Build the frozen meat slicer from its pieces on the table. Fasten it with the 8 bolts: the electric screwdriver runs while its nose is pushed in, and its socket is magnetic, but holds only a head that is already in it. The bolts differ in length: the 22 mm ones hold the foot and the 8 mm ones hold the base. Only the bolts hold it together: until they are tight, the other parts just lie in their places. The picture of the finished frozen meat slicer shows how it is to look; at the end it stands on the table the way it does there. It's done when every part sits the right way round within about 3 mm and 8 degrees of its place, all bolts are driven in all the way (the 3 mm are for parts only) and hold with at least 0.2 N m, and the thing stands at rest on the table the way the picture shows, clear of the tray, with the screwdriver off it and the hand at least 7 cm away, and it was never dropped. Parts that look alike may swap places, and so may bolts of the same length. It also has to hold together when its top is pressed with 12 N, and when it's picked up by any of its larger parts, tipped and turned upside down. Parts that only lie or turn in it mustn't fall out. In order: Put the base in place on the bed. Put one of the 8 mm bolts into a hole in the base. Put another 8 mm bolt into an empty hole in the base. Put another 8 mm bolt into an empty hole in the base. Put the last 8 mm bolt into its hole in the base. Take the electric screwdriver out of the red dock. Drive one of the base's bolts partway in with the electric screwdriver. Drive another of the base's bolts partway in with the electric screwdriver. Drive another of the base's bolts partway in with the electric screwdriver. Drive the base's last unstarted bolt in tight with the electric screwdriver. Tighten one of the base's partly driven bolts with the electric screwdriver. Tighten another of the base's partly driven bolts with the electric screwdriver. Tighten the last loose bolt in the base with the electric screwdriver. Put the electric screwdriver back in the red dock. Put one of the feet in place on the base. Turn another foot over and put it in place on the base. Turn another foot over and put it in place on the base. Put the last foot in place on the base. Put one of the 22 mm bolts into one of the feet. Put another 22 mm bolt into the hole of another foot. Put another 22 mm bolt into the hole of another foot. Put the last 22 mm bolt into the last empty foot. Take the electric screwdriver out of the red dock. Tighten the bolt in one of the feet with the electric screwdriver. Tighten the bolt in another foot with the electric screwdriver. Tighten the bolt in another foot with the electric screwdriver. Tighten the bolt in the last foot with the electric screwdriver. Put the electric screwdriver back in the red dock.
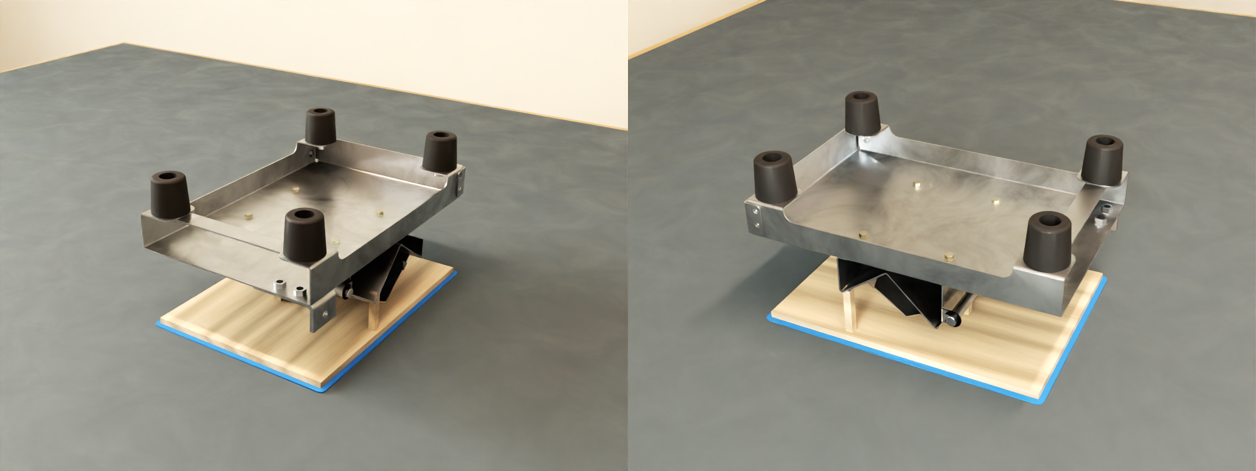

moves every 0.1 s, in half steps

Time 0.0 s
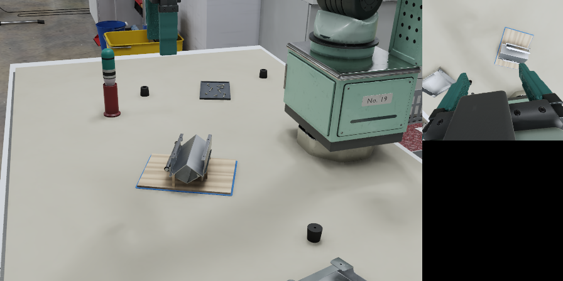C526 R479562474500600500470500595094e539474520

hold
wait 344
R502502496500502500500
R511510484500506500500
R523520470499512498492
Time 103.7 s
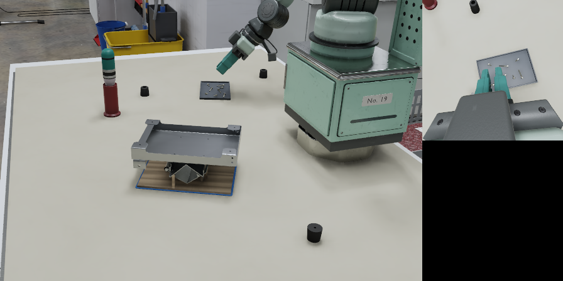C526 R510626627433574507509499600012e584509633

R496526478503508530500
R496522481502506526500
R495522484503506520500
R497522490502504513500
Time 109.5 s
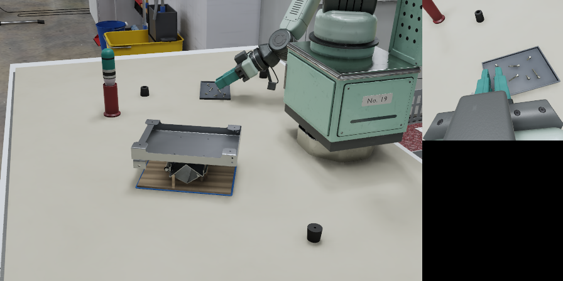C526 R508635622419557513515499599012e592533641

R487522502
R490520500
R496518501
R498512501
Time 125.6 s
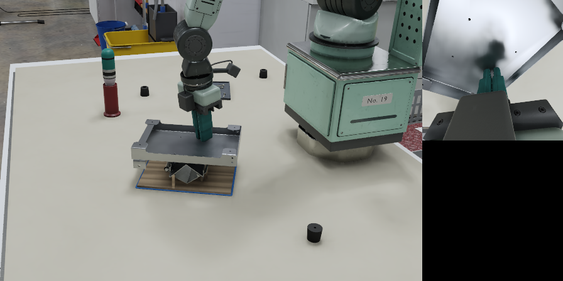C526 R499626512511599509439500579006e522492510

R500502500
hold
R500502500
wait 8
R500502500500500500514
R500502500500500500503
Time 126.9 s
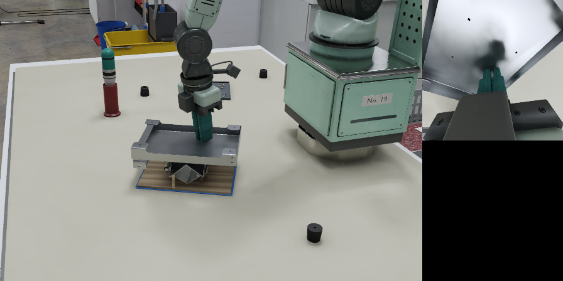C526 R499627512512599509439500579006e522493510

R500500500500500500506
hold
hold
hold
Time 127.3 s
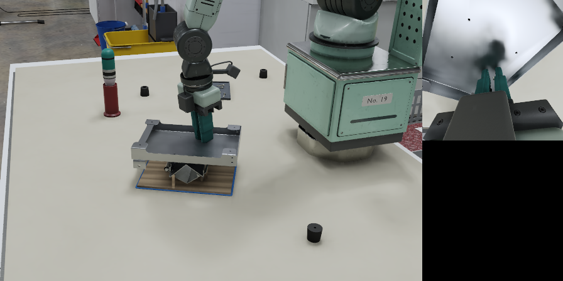C526 R499627512512599509439500579012e522493510

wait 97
R500496500
R500480500
R496462505
R487454522500504500500
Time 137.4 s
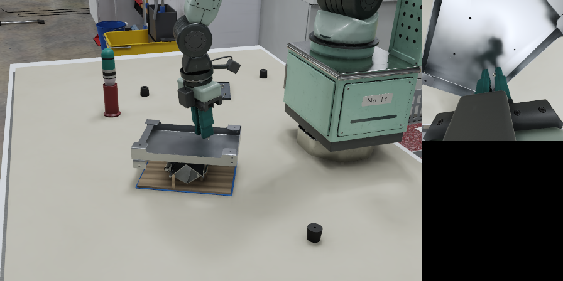C526 R498623513511599509439500579012e524490511

R478456544498508501500
R466470565500510503500
R460484580498510504500
R459494588496512505500
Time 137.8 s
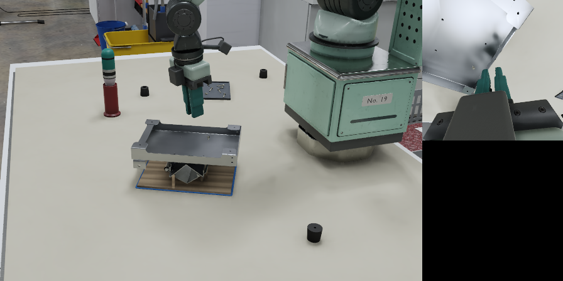C526 R492616525510599507444500583012e523485521

R461500592496514508500
R468502591496512508500
R476504595494512509503
R482504596494512512500
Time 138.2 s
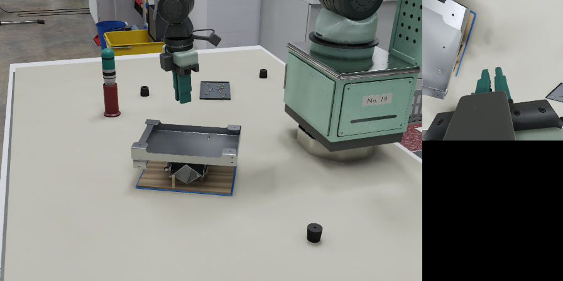C526 R485616545505600502452500588012e518484536

R485504596494512515500
R491504594494512515495
R501506592493512518500
R512506596492512519500
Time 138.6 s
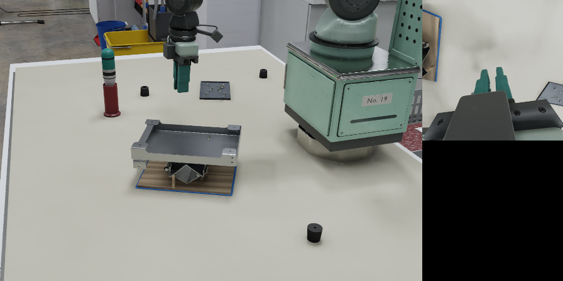C526 R483617565494600498460500592013e518483558

R517506592493512520500
R523506590493510520500
R526508585493510520500
R531508584493510520500
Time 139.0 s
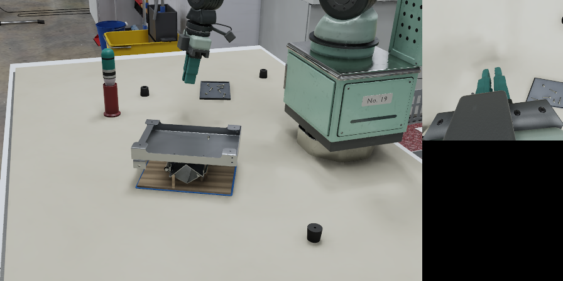C526 R488619584479598493468499595010e527484587

R536510581493510520500
R540510580492510523500
R544508582492512526500
R546508581493512528500
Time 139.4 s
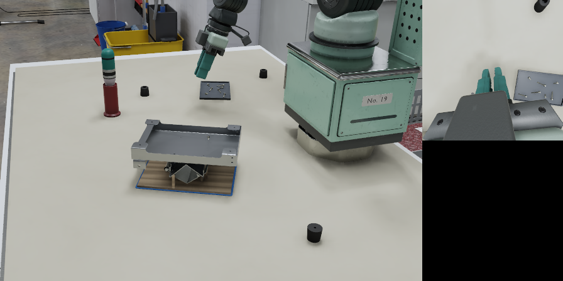C526 R496620601463592491475500597010e549491614

R552508583493512530500
R551510582494510532500
R551514584494510535500
R541516582494510535500
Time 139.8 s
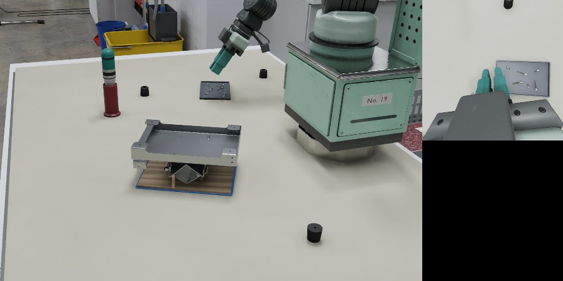C526 R506623618442581490482499598010e586508633

R534516579494512535500
R524516569495510534500
R521520564496510531500
R514526552496508525500
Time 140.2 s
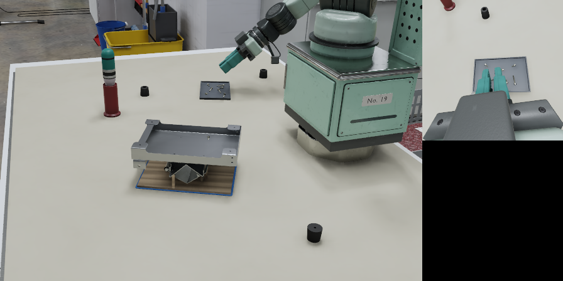C526 R512626634424564492489500599010e618535633

R509532538499506518500
R505534524498504511500
R502530509
R500520500
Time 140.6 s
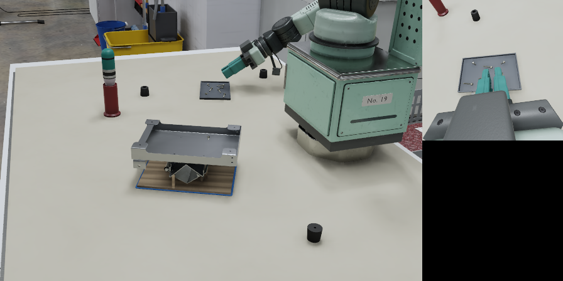C526 R514633639418557494492500600010e626551631

hold
hold
hold
hold
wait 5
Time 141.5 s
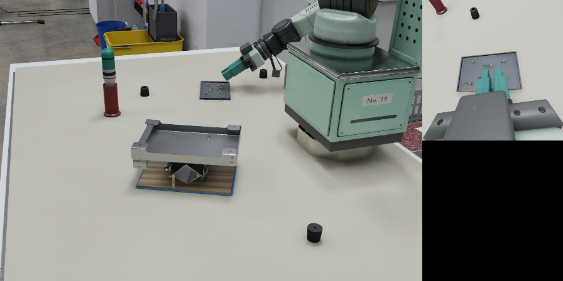C526 R514634639418557494492500600010e626551631

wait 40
R498504501
R494512499
R492518499
R490522500
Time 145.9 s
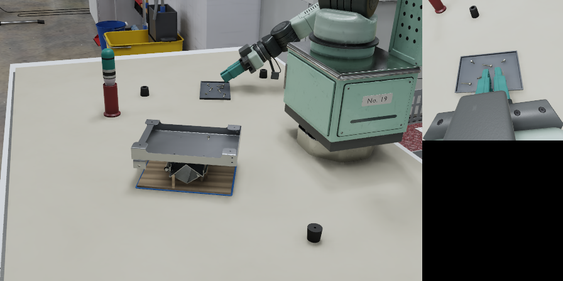C526 R513636639418557494492500600010e625553631

R490520500
R494518499
R500512500
hold
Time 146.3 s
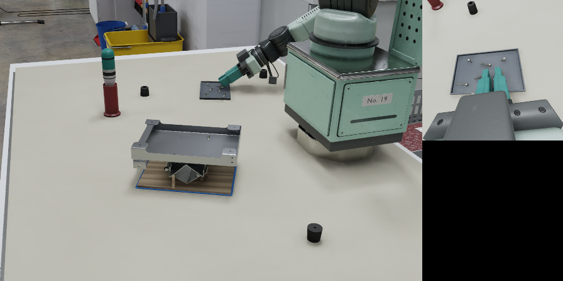C526 R512640639418557494492500600010e624557632

hold
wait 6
R499502498
hold
R500502500
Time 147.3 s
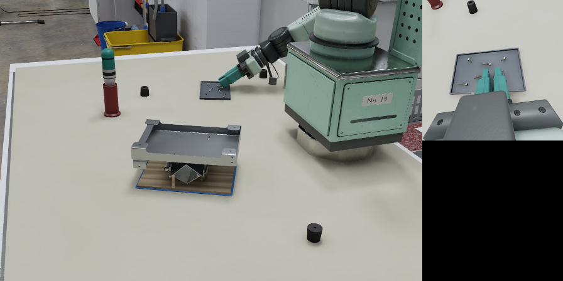C526 R511640639418557494492500600010e624557632

R500502500
R500504500
hold
R500504500
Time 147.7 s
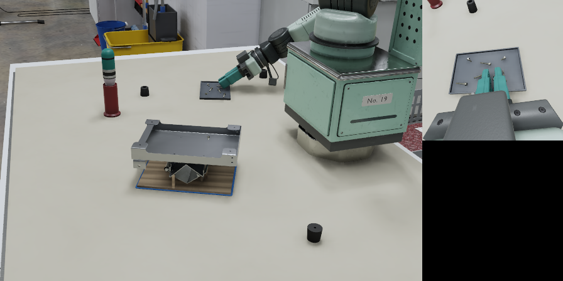C526 R511641639418557494492500600010e624558632

hold
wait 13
R500500500500500500490
hold
hold
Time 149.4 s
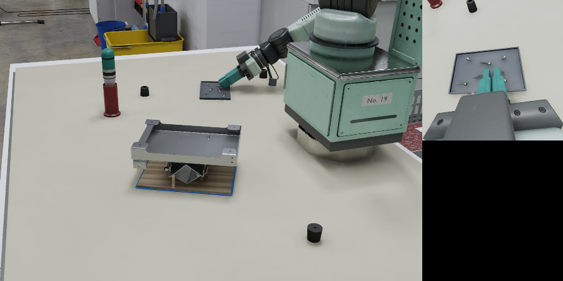C526 R511641639418557494492500600005e623558632

hold
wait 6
R500500500500500500514
R500500500500500500505
hold
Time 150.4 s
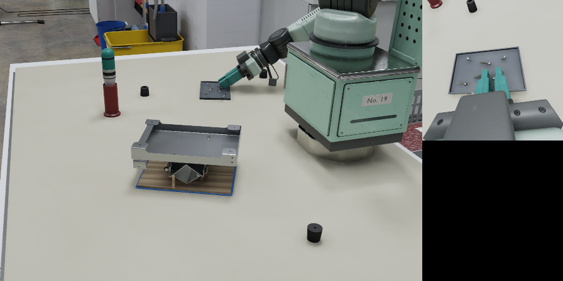C526 R511641639418557494492500600018e623558632

hold
hold
hold
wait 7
R497500500
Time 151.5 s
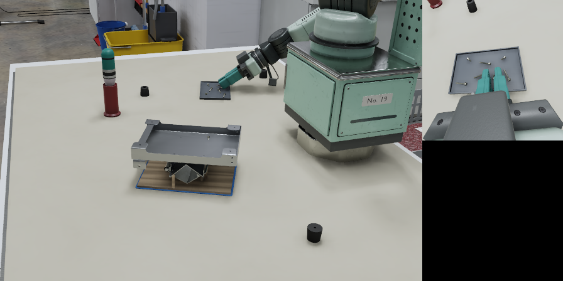C526 R511641639418557494492500600010e623558632

hold
R497500500
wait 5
R500500500500500500490
hold
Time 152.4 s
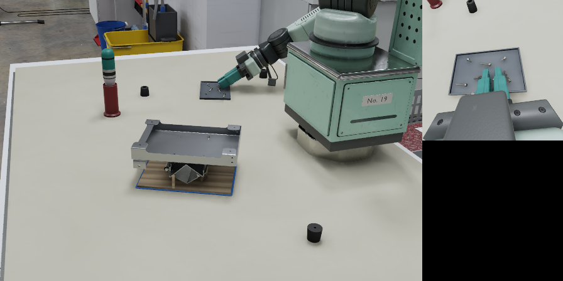C526 R511641639418557494492500600010e623558632

hold
hold
hold
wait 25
R498488494502498499500
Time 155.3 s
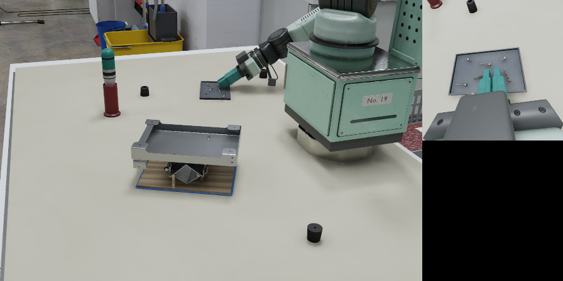C526 R511641639418557494492500600006e623558632

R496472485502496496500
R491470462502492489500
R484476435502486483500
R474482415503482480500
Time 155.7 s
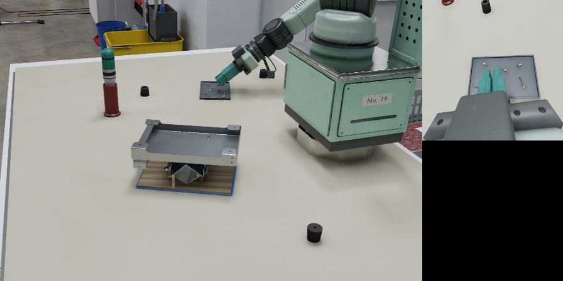C526 R508635629424564489485499599006e616545636

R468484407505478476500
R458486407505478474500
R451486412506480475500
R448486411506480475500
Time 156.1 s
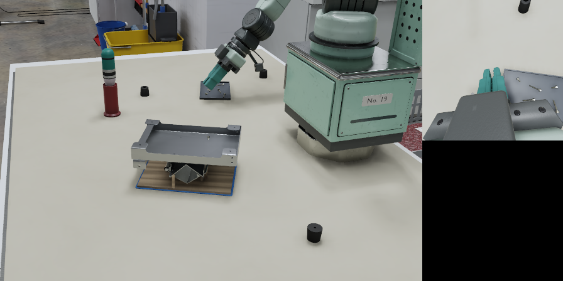C526 R499632609439577482470499595006e585524639

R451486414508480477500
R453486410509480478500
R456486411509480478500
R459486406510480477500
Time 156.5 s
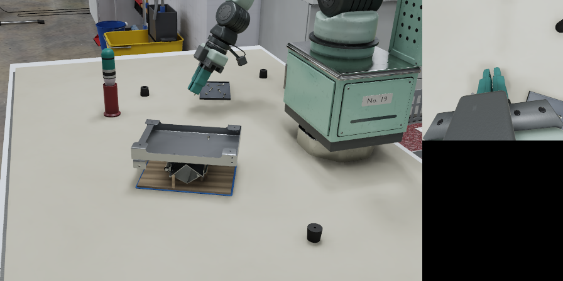C526 R489629591455587479456499590006e551508627

R462486406510480477500
R467486402512480479500
R472486403513480480500
R480486403513480480500
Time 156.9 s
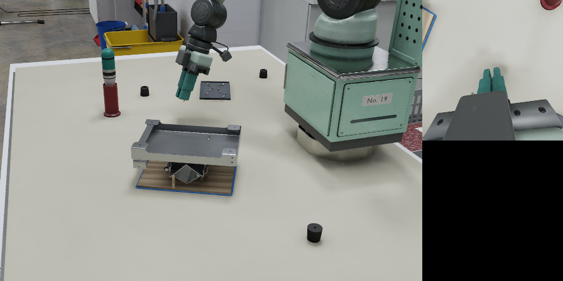C526 R482626570472594481444500583006e525496600

R484486399514480479500
R492486399516480481500
R497486400516478481500
R500486400517478482500
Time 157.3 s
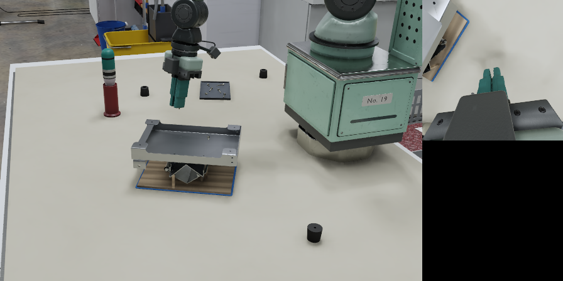C526 R481623549488599489432500573006e514488565

R504486399518480481500
R508486401520480483500
R507486400518478484500
R508488407516480485500
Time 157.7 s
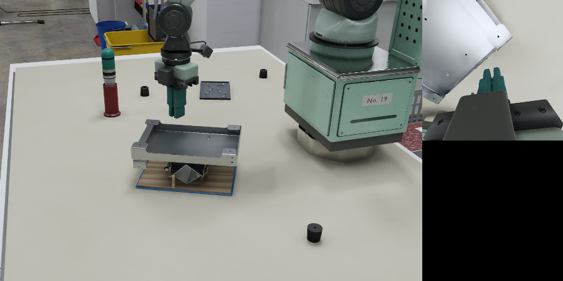C526 R482620528501600501422500562006e516488532

R506492415518482487500e527518392
R506502428516484488500
R505516444511488492500
R503526470506494495500
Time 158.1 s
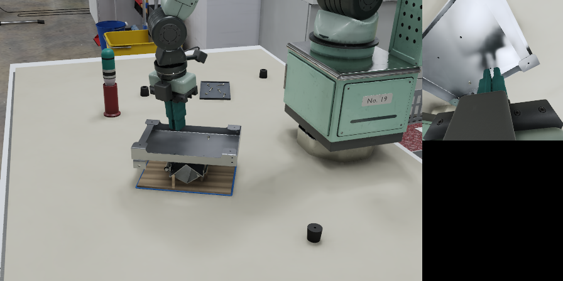C526 R483622514508599512416500554006e520492514

R500528487
R502520499
R500508500
hold
hold
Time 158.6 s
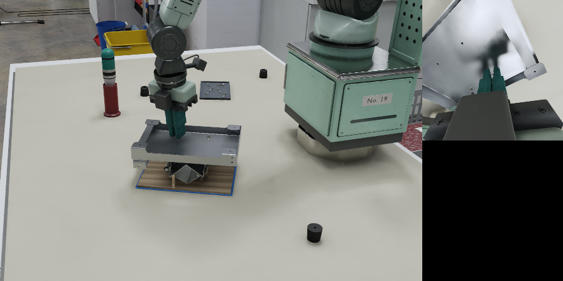C526 R483625514508599512416500554006e518496511

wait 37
R502502499
hold
R502502499
R500502500
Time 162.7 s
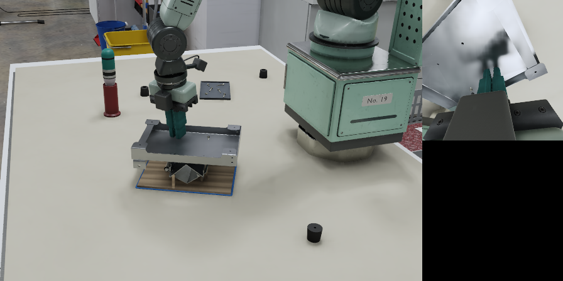C526 R483625514508599512416500554006e518496511

hold
hold
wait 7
R500502500
hold
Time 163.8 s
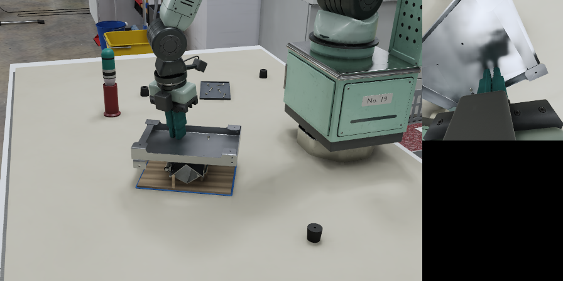C526 R483626514508599512416500554006e518496511

R500502500
R500502500
R500504500
hold
R500502500
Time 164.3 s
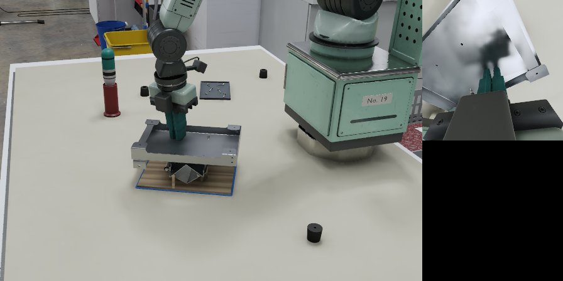C526 R484626514508599512416500554006e517497511

R500502500
hold
hold
hold
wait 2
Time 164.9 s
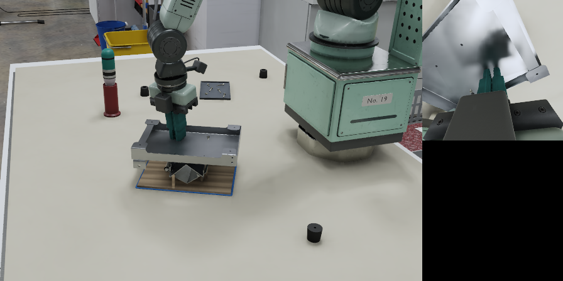C526 R483627514508599512416500554006e517497511

R500500500500500500514e488496524
R500500500500500500503
hold
R500500500500500500494
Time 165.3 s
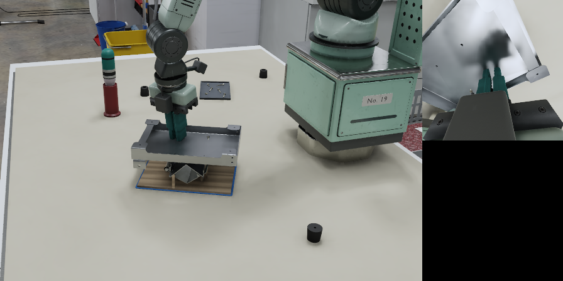C526 R484627514508599512416500554008e516496514

R500500500
hold
hold
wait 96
R500488500
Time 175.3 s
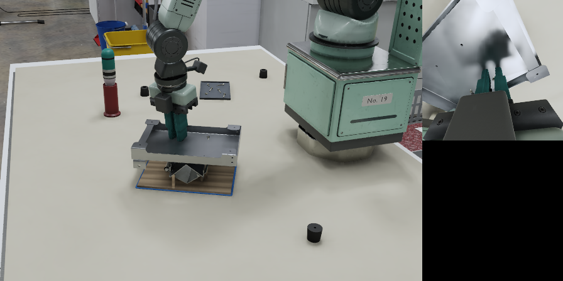C526 R484626514508599512416500554012e516496514

R500470500
R499458516498496501500
R497456540498490501500
R495464566498486501500
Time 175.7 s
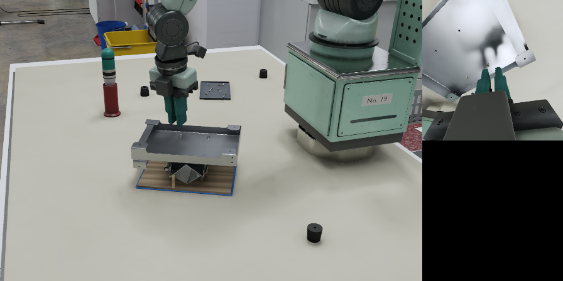C526 R483618519507599512413500550012e519490518

R494480585498482501500
R491494594497480500500
R490498600497478500500
R492502596497478502500
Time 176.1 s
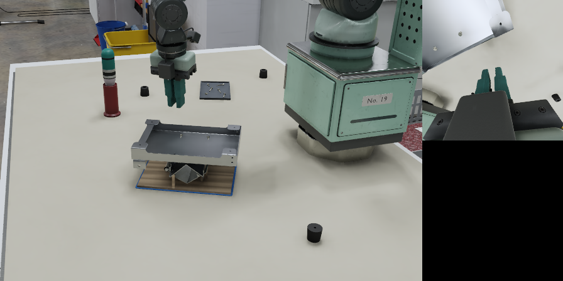C526 R481616539505599511407501537012e517486532

R495504596497480502500
R500506600498480501500
R504506599498480501500
R509508598497480502500
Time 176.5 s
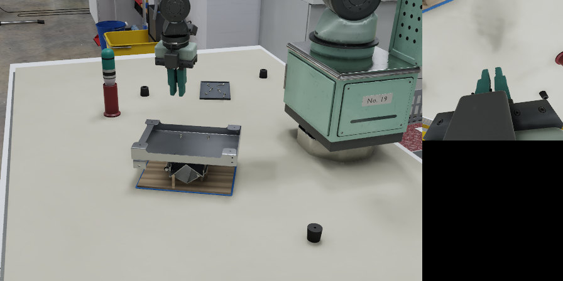C526 R482618560502600509402500522012e515485548

R512508596496480501500
R518508597497480500500
R523508598498480501500
R527508592498480501500
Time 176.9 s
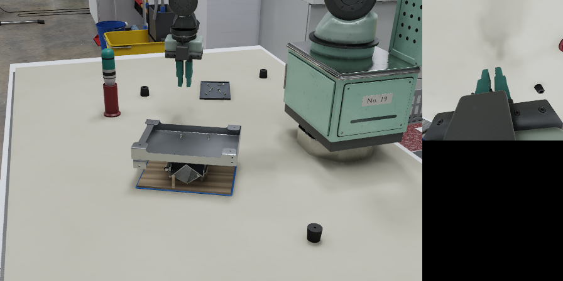C526 R486619581500600507400500507012e517486566

R531510592497480500500
R535510594497480500500
R539512596497482500500
R536512591497482500500
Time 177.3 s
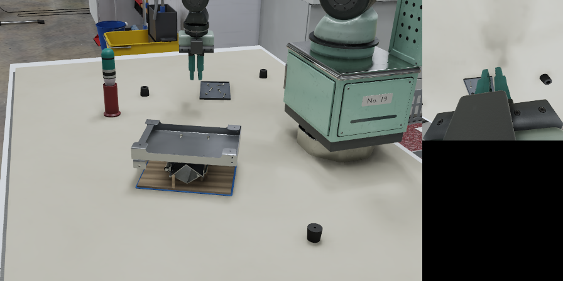C526 R493622601500600505400500493012e522487584

R531512594497480500500e534516579
R524512595497480500500
R519516598497480500500
R514518595497480500500
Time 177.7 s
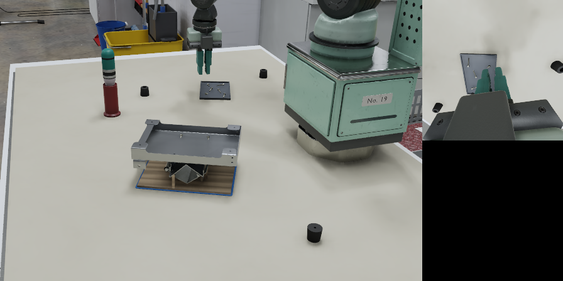C526 R498625621499600503402500478012e530492601

R514520595497480500500
R513520590497480500500
R511522582498482501500
R509526566498486501500
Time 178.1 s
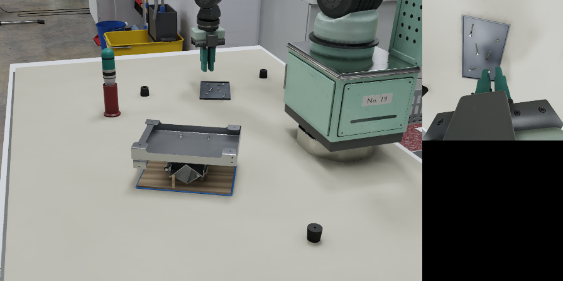C526 R501629639499600501406500465012e538500615

R506532548498490501500
R504534529
R501532512500498500500
R500522503
